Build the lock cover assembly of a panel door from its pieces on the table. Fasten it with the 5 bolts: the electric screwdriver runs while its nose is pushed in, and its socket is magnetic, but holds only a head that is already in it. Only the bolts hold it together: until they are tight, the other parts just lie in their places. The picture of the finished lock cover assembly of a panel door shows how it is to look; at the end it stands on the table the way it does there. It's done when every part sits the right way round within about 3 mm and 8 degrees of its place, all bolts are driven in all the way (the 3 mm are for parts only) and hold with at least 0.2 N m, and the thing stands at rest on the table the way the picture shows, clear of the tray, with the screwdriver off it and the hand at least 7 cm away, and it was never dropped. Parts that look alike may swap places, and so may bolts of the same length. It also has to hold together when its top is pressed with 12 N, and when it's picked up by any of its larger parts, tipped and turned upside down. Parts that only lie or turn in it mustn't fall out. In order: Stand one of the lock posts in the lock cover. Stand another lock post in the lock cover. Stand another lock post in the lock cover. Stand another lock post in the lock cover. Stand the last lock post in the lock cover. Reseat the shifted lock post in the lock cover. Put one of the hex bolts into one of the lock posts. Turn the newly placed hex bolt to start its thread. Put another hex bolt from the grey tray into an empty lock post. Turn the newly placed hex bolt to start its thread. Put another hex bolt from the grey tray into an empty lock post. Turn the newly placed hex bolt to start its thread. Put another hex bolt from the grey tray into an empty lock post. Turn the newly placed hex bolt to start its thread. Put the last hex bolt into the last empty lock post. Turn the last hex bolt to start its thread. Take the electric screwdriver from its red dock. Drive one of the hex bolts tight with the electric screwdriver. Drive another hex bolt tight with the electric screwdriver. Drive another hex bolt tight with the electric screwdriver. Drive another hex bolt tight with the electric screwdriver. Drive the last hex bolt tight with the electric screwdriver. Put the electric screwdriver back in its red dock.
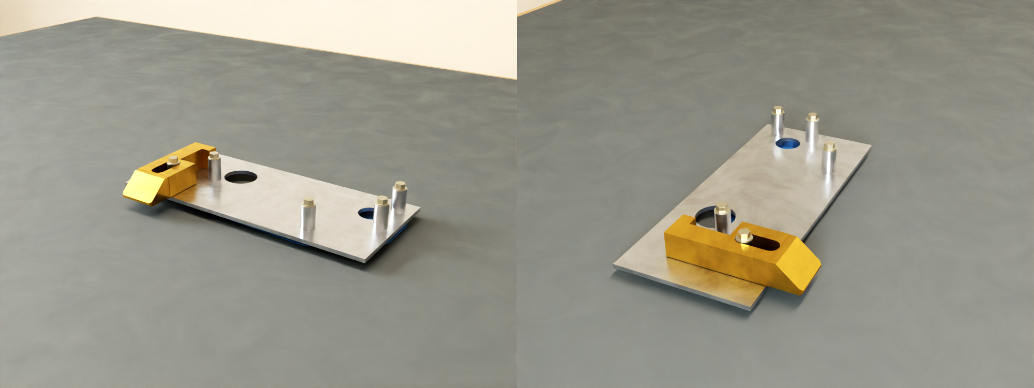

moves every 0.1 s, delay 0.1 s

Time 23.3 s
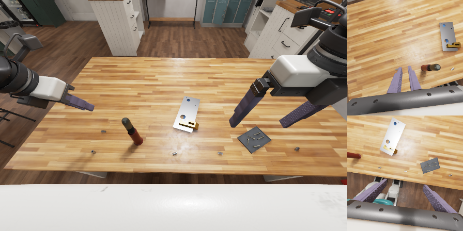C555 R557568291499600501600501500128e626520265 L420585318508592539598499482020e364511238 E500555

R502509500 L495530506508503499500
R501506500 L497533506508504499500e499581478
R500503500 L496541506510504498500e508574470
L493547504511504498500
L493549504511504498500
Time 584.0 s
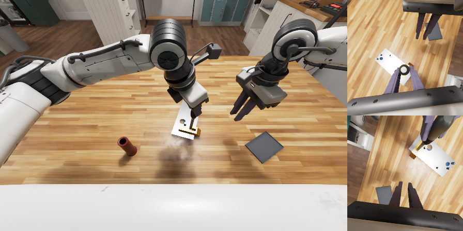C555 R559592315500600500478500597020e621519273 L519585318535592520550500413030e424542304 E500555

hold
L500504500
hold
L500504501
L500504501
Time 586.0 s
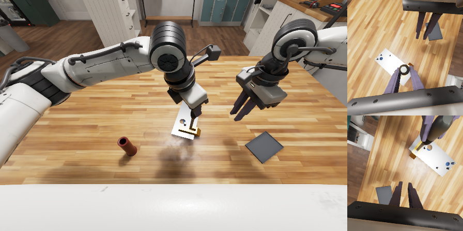C555 R559592315500600500478500597020e621519273 L519586318535592520550500413030e424543303 E500555

hold
hold
hold
hold
hold
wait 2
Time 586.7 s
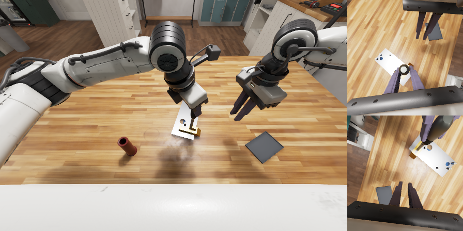C555 R559592315500600500478500597020e621519273 L519586318535592520550500413030e424543303 E500555

hold
hold
hold
hold
hold
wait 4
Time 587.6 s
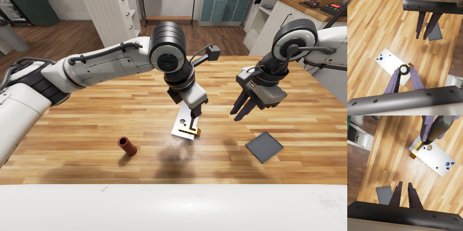C555 R559592315500600500478500597020e621519273 L519586318535592520550500413030e424543303 E500555

hold
hold
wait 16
L500502500
L500500500
L500496500
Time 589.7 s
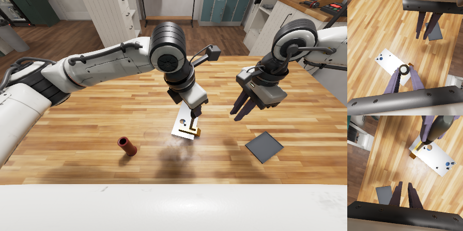C555 R559592315500600500478500597020e621519273 L519586318535592520550500413030e424543303 E500555

L500490500
L498481499500501500500
L493475497500502500500
L486472496500503500500
L478471492500505500500
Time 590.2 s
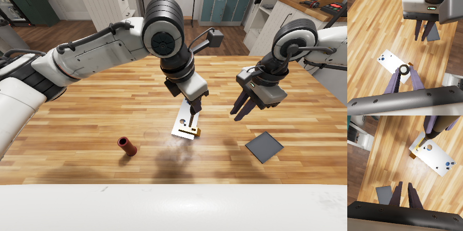C555 R559592315500600500478500597020e621519273 L517577317535592519548500412030e424539304 E500555

L469471488500506500500
L462474486500506500500
L457478486500506500500e462491486
L455482484500507501500
L453485483499507501500
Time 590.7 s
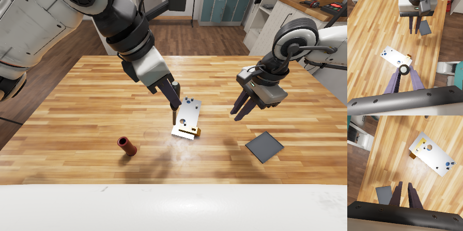C555 R559592315500600500478500597020e621519273 L497562310537592515538500407030e408533299 E500555

L451488482499506500500
L450490482500506500500
L450492483500507501500
L451495483499507501500
L455499483499506500500e464503457
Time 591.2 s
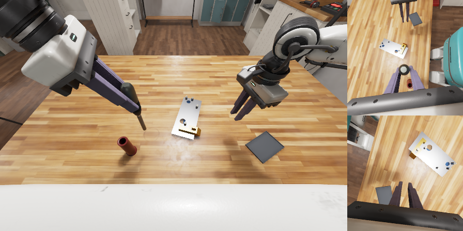C555 R559591315500600500478500597020e621519273 L470556300539592511526500403030e385534283 E500555

L460501484500506500500
L468504487500505501500
L477507492499503501500
L487506497
L494504499
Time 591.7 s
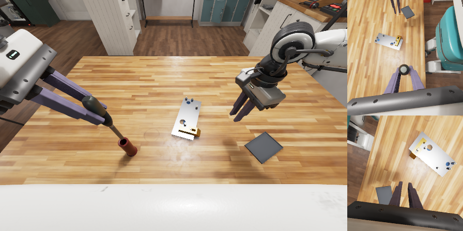C555 R559593315500600500478500597020e621520273 L452560294539592507517500402030e369537262 E500555

hold
hold
L500500500
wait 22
L500501500
L500503500
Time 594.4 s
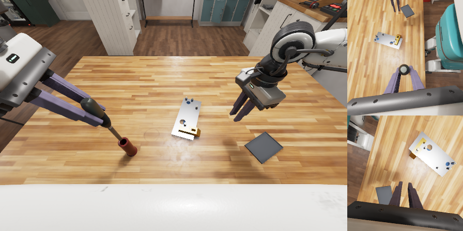C555 R559593315500600500478500597020e621519273 L452561294539592507517500402030e368537260 E500555

L500506499
L500511499
L499516500
L500520500
L500525500
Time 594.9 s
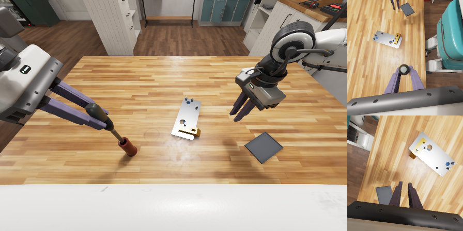C555 R559593315500600500478500597020e621519273 L452566294539592507517500402030e367539257 E500555

L500529500
L500531500
L501531500
L500528500
L500523500
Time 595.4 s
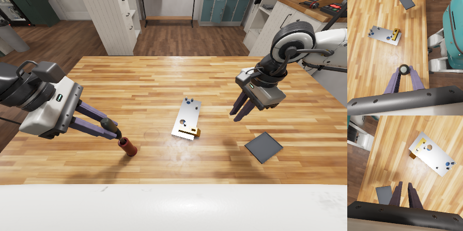C555 R559593315500600500478500597020e621519273 L452583294539592507517500402030e365542251 E500555

L500517500
L500512500
L499508499
L499505499
L500503500
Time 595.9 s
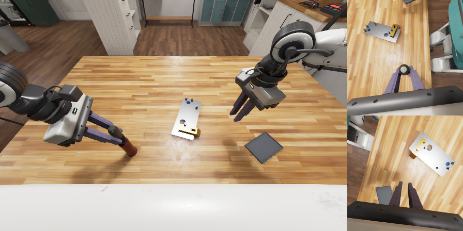C555 R559593315500600500478500597020e621519273 L452592294539592507517500402030e364543248 E500555

hold
L500500500
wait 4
L500500500500500500518
hold
hold
hold
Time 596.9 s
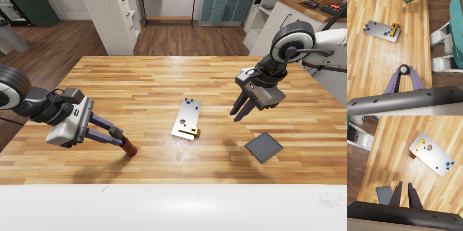C555 R559593315500600500478500597020e621519273 L452594294539592507517500402030e364543247 E500555

hold
hold
L500497500
L500493500
L500486500
L500477500
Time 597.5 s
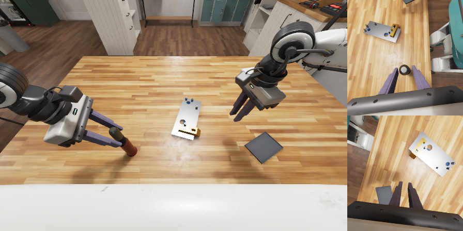C555 R559593315500600500478500597020e621519273 L452592294539592507517500402048e364543248 E500555

L500470500
L500465499
L501465499
L501469500
L500476501e503493511
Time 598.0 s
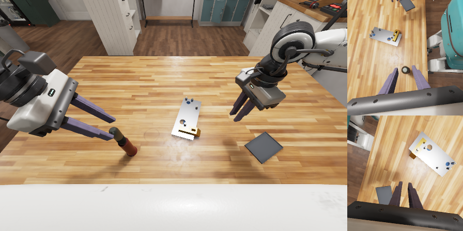C555 R559593315500600500478500597020e621519273 L452575293539592507517500402048e366541253 E500555

L500484500
L500491500
L500496500
hold
hold
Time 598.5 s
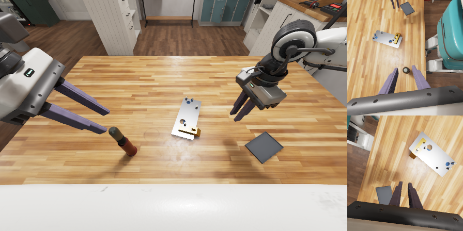C555 R559593315500600500478500597020e621519273 L452566293539592507517500402048e367538257 E500555

hold
hold
hold
hold
hold
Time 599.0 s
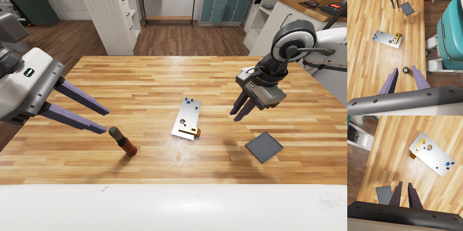C555 R559593315500600500478500597020e621519273 L452566294539592507517500402048e367538257 E500555

hold
hold
hold
hold
hold
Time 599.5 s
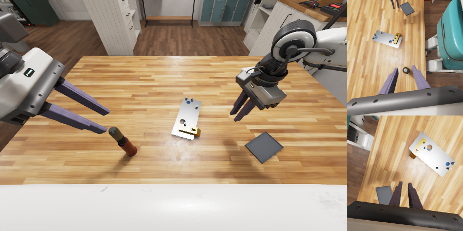C555 R559593315500600500478500597020e621519273 L452566294539592507517500402048e367538257 E500555

done
